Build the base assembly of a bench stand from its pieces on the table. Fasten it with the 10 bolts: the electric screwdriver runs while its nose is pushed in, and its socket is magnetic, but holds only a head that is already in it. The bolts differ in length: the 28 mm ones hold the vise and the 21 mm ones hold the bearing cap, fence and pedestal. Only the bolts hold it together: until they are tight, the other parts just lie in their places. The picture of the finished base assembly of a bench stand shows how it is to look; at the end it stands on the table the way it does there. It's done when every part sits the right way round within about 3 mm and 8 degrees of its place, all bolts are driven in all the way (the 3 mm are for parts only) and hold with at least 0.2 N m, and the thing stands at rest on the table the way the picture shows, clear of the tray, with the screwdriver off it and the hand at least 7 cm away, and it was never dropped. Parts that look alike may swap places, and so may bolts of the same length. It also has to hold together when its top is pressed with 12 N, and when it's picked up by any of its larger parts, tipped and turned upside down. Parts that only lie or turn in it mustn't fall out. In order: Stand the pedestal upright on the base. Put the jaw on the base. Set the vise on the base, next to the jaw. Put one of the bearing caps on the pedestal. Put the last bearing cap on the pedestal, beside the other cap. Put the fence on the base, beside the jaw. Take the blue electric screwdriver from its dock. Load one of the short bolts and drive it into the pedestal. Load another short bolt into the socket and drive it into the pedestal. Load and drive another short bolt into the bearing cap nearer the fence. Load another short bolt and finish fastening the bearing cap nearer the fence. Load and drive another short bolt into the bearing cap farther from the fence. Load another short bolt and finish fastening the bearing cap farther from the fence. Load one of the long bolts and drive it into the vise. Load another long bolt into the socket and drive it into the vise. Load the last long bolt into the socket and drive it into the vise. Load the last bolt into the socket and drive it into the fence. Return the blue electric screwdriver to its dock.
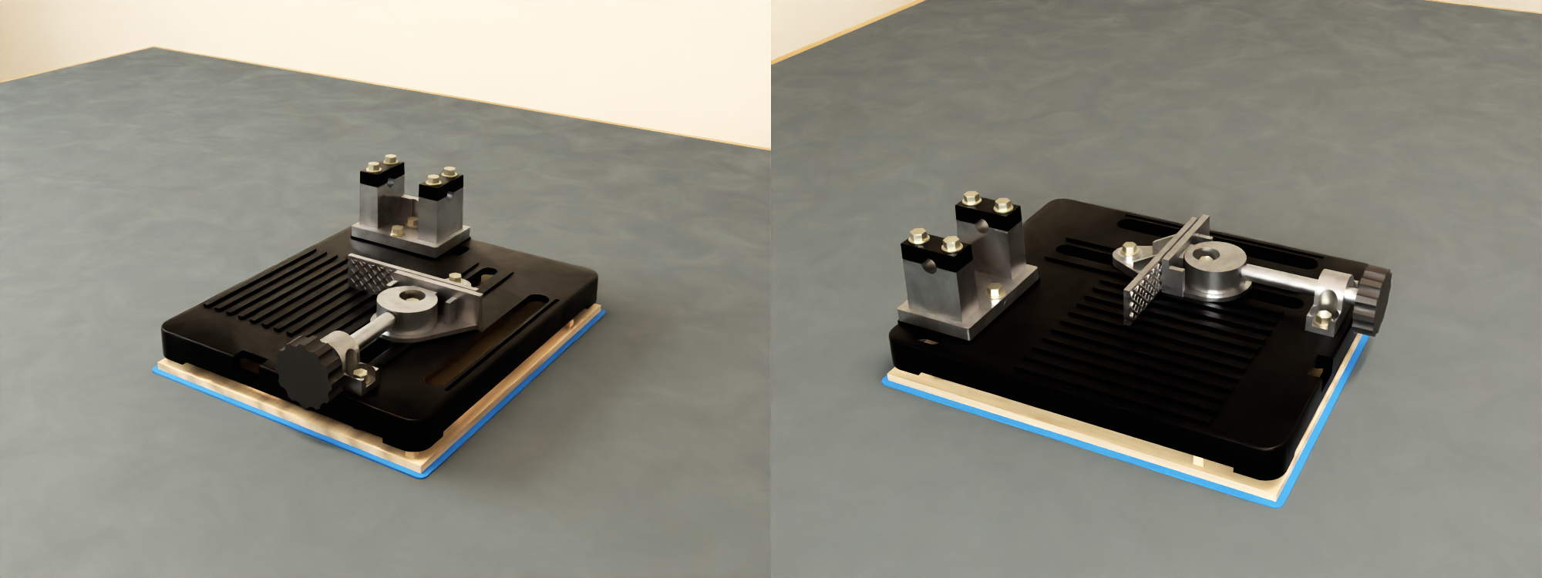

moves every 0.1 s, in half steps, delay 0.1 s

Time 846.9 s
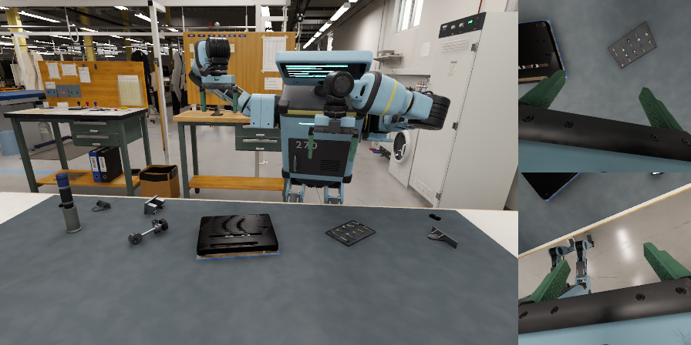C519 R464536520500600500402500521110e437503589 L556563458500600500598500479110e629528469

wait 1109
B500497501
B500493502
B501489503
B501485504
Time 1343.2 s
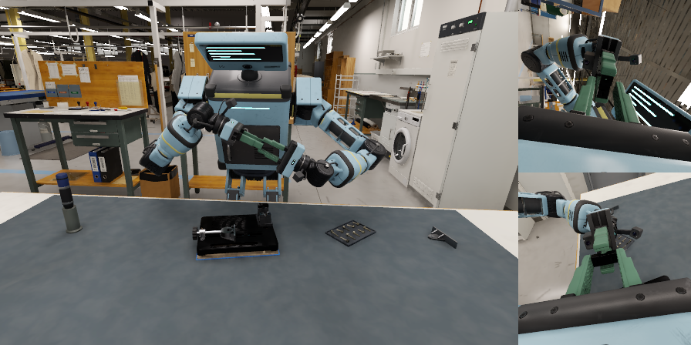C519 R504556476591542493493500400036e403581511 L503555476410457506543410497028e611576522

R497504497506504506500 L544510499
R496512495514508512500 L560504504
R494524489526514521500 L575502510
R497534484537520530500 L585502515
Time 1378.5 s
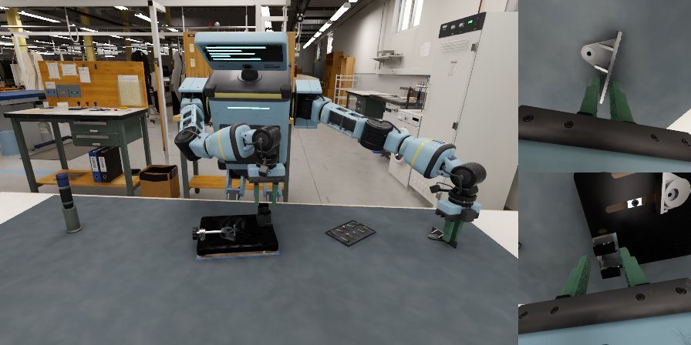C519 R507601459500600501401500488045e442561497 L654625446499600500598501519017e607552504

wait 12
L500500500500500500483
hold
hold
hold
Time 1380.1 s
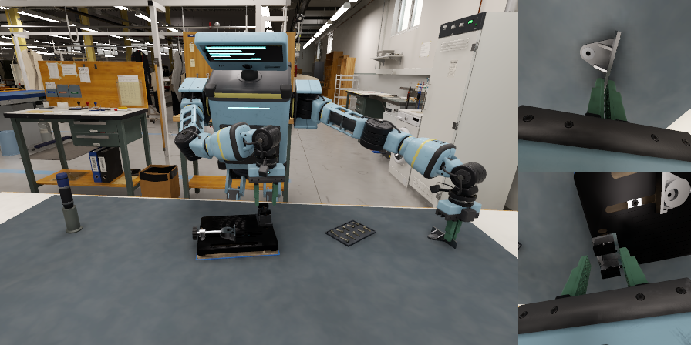C519 R507601459500600501401500488045e442561497 L654625446499600500598501519004e607552504

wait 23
L500500500500500500521
hold
hold
hold
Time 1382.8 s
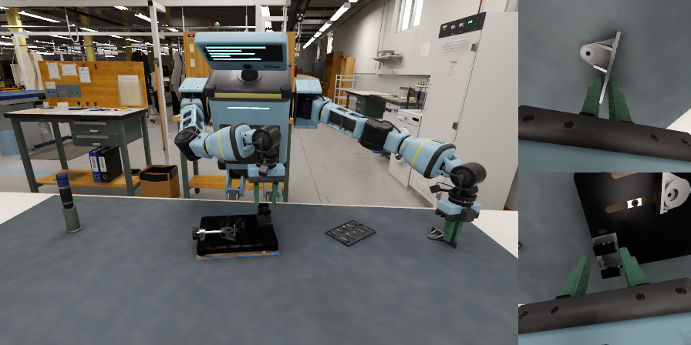C519 R507601459500600501401500488045e442561497 L654625446499600500598501518021e607552504

L500496500e506496504
L500482500e524488517
L502470499e535480524
L502468499
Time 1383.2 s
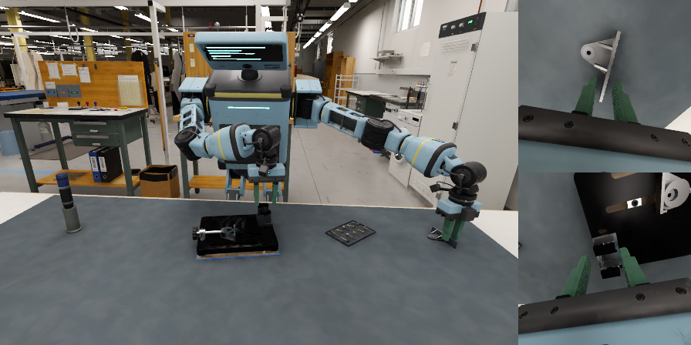C519 R507601459500600501401500488045e442561498 L654623446499600500598501519025e609551506

L499474498
L499484498
hold
hold
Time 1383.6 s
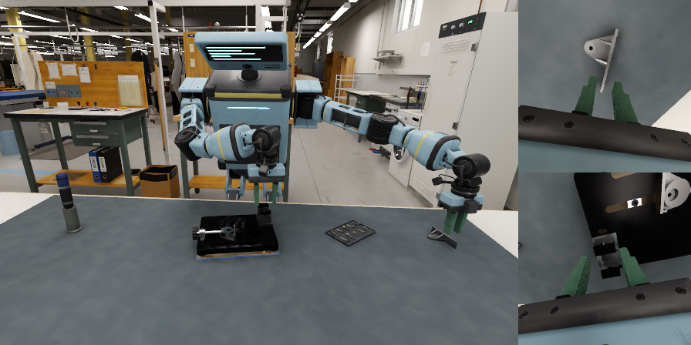C519 R507601459500600501401500488045e442561497 L654617446499600500598501518025e614548509

hold
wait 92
L500498500500508500500
L500494500498520501492
L500492500497536499500
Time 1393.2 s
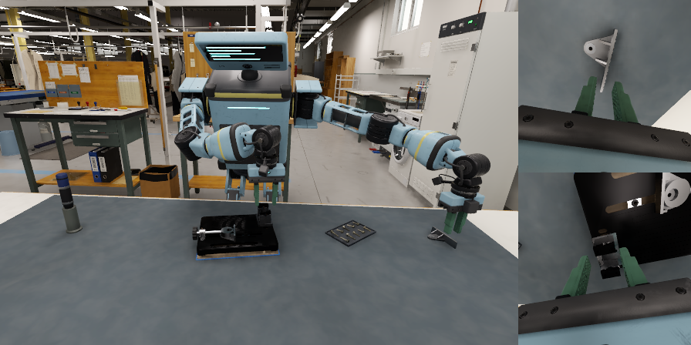C519 R507601459500600501401500488045e442561497 L654617446499600500599501516025e614548509

L501492502495550497500
L501492502495560497500
L501494504495566497500
L499496503495568497500
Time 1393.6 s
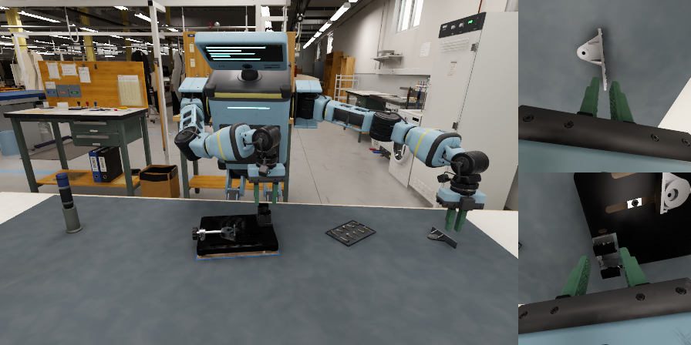C519 R507601459500600501401500488045e442561497 L654616446500600497598500482017e618546514

L499496503494566496500
L499496503494566496500
L501498502494566496500
L501498502494566496500
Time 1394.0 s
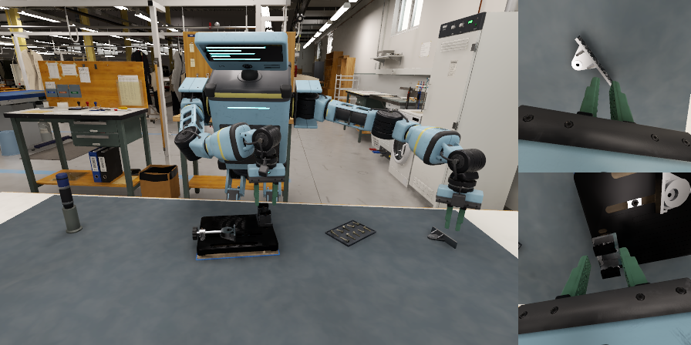C519 R507601459500600501401500488045e442561497 L654615446501600493577495437017e622545519

L499498503496566493500
L499500503495566491500
L499500503495566491500
L501500502495566491500
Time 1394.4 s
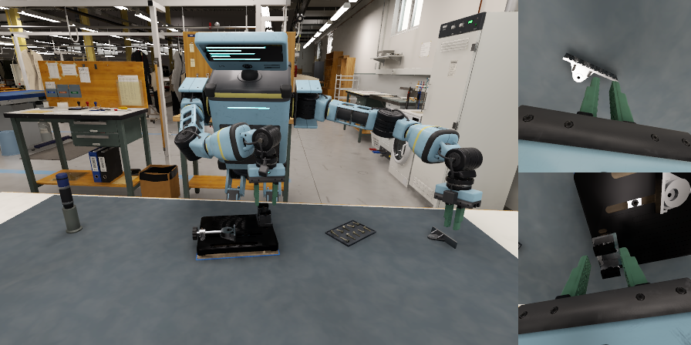C519 R507601459500600501401500488045e442561497 L653614447502599489537489408017e625545523

L499500503495566491500
L501500502497566490500
L499500503496566489500
L499502503496566489500
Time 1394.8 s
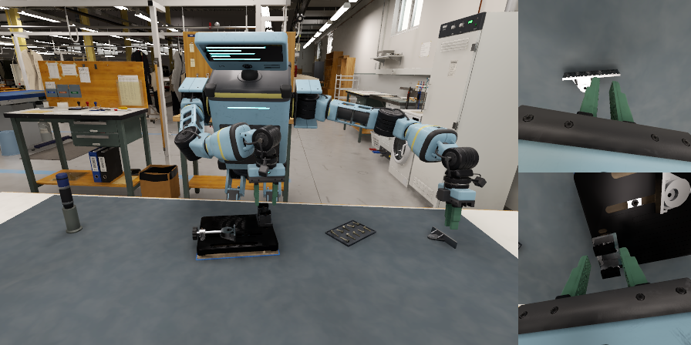C519 R507601459500600501401500488045e442561497 L653614447502599485488485402017e627545527

L501502502496566487500
L498502501496566487500
L501502502496564487500
L501502502496564487500e507492510
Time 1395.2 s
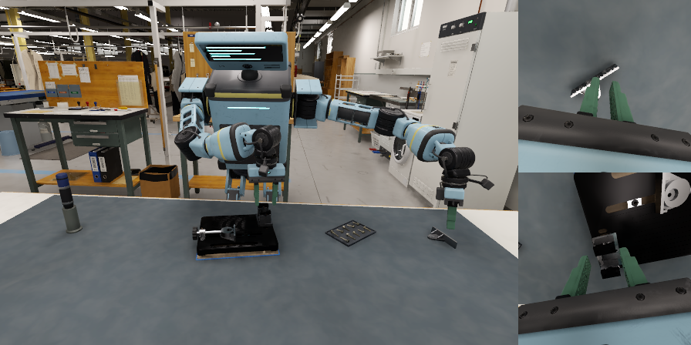C519 R507601459500600501401500488045e442561497 L653615448503598480441486420017e629545530

L500504500498564486500
L498504501497562484500
L500508500498558486500
L500508500498546488500
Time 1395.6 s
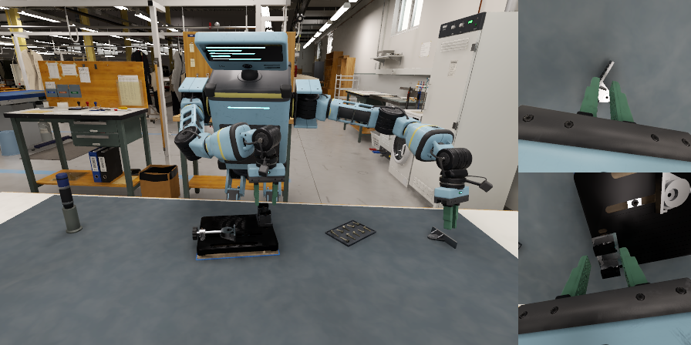C519 R507601459500600501401500488045e442561497 L653615448504597476410493456017e630544533

L499508498498532492500
L499504498499516496500
L500502500499506498500
L500500500
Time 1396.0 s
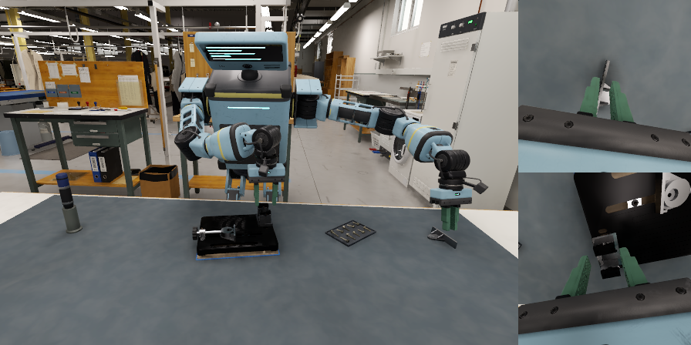C519 R507601459500600501401500488045e442561497 L653617448504597474402498480017e631544533

hold
hold
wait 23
L499508498501500502500
L501524496
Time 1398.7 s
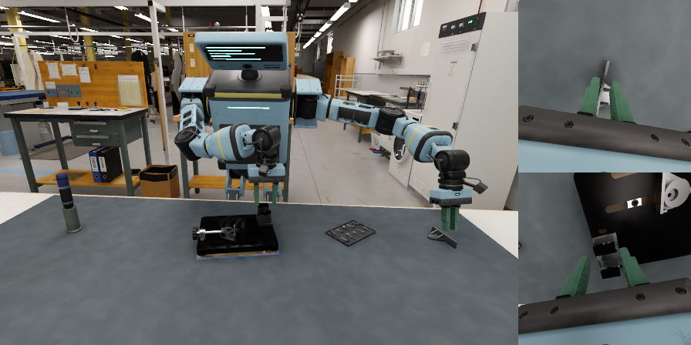C519 R507601459500600501401500488045e442561497 L653617448504596474402499481017e631544534

L501538491501500504500
L501544491
L501538489499500503500
L500524494
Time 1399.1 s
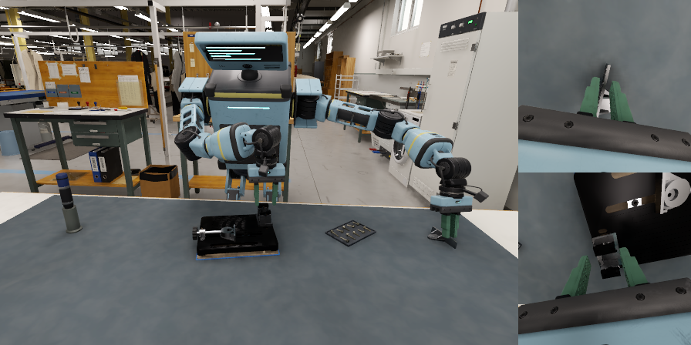C519 R507601459500600501401500488045e442561497 L653624446502597475402497481017e628548529

L501510497500500500483
L500504500
hold
hold
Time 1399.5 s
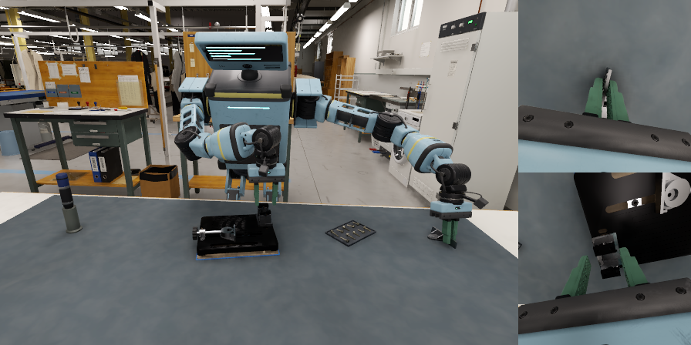C519 R507601459500600501401500488045e442561497 L653627445501597474402496481005e627550528

L500492500
L500476500
L500462500
L500458500
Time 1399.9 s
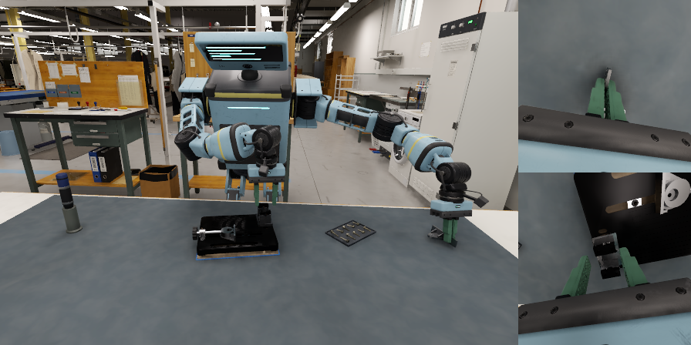C519 R507601459500600501401500488045e442561497 L653625445501597474402496481004e627549528

L500466500
L500484500
hold
hold
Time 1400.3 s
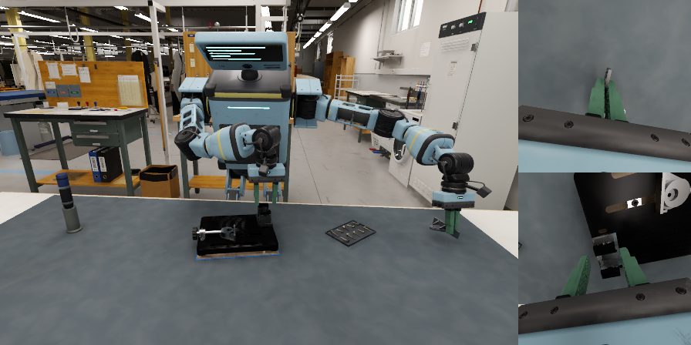C519 R507601459500600501401500488045e442561497 L653618445501597474402496481004e629546530

hold
Le500518506
hold
hold
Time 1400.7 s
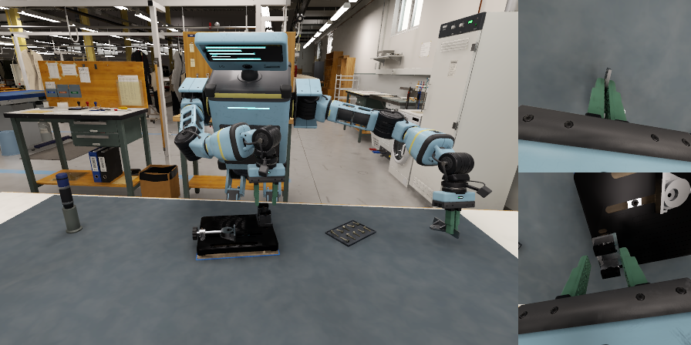C519 R507602459500600501401500488045e442561497 L653619445501597474402496481004e629547530

hold
hold
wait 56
R497500499 L498498501
R486494496 L488488502501508497500
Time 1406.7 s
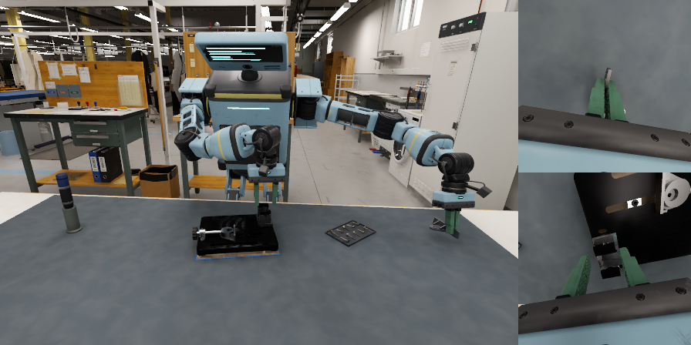C519 R507601459500600501401500488045e442561497 L653618445501597474402496481004e629548530

R471488495e468486491 L475476502503516495500
R444484490e441478487 L451468503506532494500
R420484486 L428468504510550491500
R406486482e412480494 L409470504509558489500
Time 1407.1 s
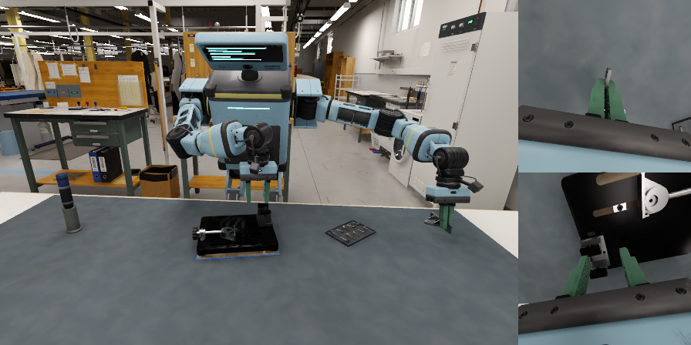C519 R498599457500600500401500488045e435559496 L646613446501597477400501499004e630546532

R402490481 L401474504509558489500
R400488482e414486506 L396478504510558491500
R398492484 L392482505510558493500
R400492482 L394482504511554494500
